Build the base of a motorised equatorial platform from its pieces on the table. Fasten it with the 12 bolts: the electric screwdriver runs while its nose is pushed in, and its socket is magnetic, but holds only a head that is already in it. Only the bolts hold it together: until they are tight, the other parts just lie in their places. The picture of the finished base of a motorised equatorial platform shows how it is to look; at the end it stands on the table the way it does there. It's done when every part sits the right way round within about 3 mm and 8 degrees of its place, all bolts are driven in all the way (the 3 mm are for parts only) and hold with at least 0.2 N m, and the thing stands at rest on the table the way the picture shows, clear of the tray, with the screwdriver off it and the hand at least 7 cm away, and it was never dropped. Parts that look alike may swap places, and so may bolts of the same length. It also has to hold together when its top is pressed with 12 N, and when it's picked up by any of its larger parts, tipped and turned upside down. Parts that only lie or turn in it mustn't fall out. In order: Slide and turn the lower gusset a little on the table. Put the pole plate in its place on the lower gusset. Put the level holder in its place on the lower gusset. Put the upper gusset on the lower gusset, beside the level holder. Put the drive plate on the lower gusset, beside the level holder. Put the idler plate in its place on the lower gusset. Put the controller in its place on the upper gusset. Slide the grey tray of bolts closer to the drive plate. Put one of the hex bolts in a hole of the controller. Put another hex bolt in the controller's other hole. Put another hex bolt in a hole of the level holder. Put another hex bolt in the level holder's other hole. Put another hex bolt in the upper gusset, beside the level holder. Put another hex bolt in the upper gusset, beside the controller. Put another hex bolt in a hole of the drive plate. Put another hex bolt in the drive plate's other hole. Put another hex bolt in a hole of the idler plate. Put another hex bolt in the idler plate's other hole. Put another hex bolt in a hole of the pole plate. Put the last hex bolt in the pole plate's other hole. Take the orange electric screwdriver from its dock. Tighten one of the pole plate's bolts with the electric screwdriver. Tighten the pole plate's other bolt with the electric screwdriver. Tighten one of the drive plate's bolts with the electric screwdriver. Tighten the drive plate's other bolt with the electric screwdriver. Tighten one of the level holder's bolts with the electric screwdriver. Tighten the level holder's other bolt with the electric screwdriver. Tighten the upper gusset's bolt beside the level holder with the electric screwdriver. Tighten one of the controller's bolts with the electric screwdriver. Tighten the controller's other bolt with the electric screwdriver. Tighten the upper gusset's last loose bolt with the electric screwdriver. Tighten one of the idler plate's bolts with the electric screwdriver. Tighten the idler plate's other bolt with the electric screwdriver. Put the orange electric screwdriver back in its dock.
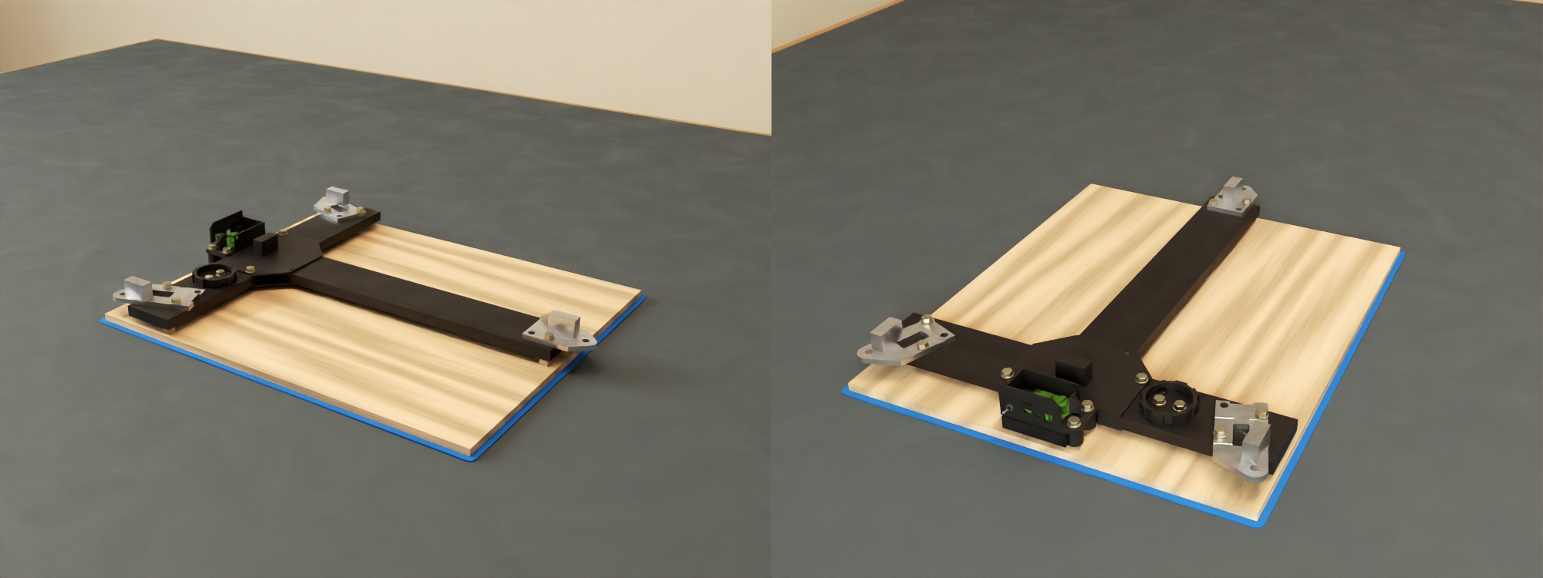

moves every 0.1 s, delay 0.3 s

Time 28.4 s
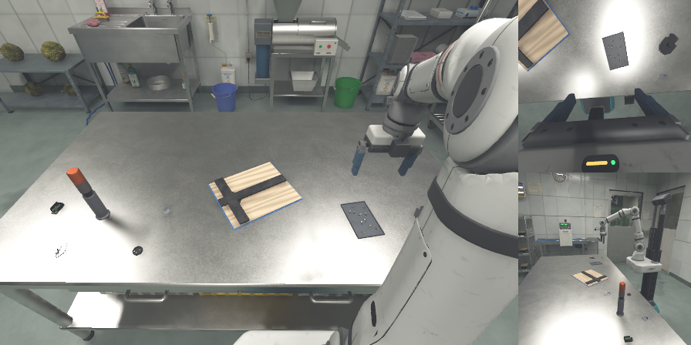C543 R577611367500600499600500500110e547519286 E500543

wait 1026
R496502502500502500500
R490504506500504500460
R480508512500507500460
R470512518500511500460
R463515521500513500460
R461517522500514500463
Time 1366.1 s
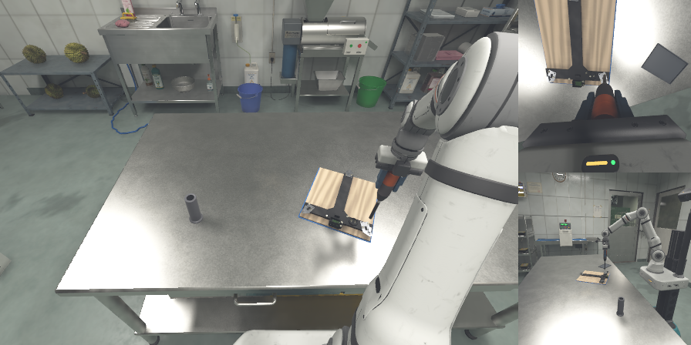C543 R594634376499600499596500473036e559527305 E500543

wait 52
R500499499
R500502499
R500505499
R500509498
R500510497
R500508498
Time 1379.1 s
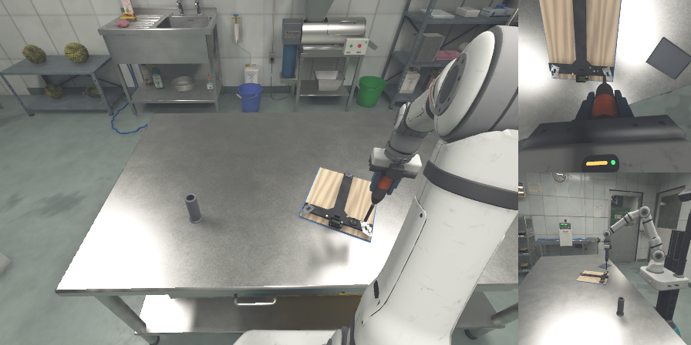C543 R588634373499600499596500473036e556525301 E500543

hold
hold
hold
hold
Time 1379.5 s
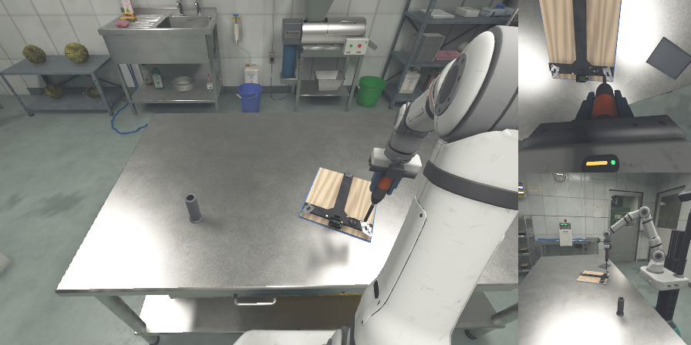C543 R588634373499600499596500473036e556525301 E500543

hold
hold
hold
hold
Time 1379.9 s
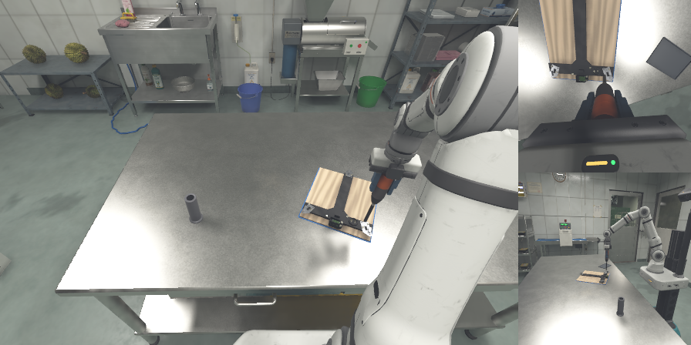C543 R588634373499600499596500473036e556525301 E500543

hold
hold
hold
hold
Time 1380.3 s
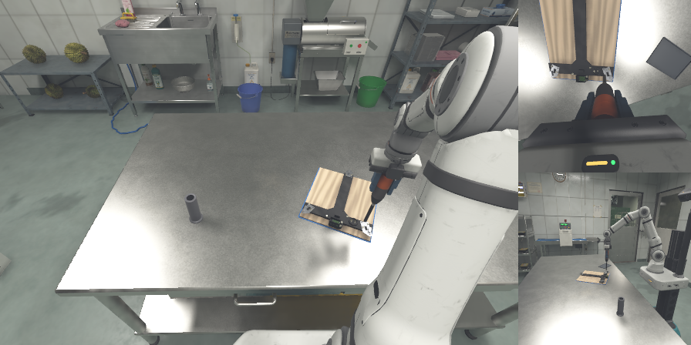C543 R588634373499600499596500473036e556525301 E500543

hold
hold
hold
hold
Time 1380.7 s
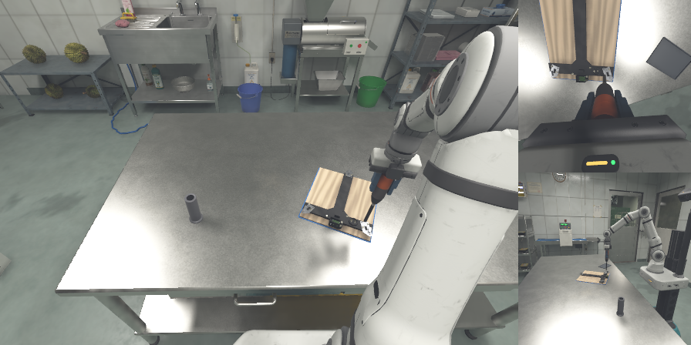C543 R588634373499600499596500473036e556525301 E500543

hold
hold
hold
hold
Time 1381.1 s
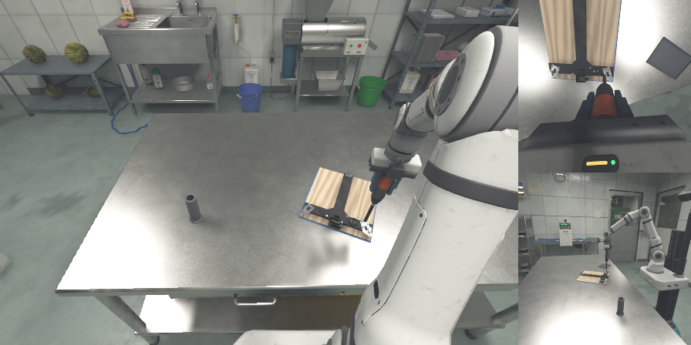C543 R588634373499600499596500473036e556525301 E500543

hold
hold
hold
hold
